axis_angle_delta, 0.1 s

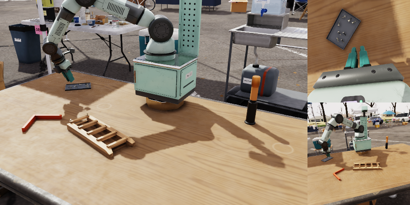R 166 -503 93, -42 3 -91, 7 100 0, 12. Camera 1232 675 616, -78 -47 -40, -52 86 0

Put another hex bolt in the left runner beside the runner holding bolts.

position: -3.5 -3.3 -0.9; rotation: 0.09 0.53 -0.84 11.5
